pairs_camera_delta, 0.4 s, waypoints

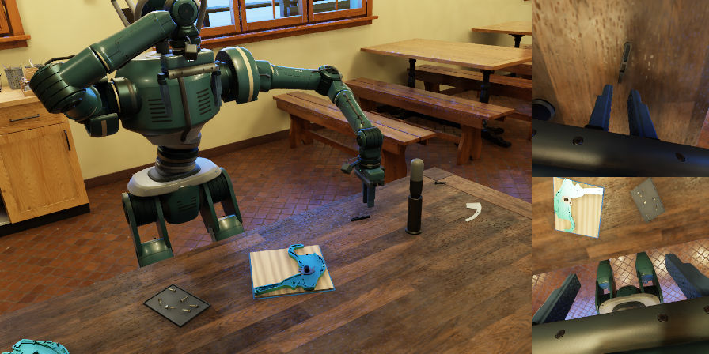R -166 -164 1097, 7 92 40, -87 25 -43, 110. L 321 76 1490, 7 91 40, -24 -38 89, 21. Base. Camera 740, -7 -92 -39

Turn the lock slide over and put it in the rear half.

L: position x=+6 y=+41 z=+16 rotation rx=-0.6 ry=-0.2 rz=-0.6 grip=-7
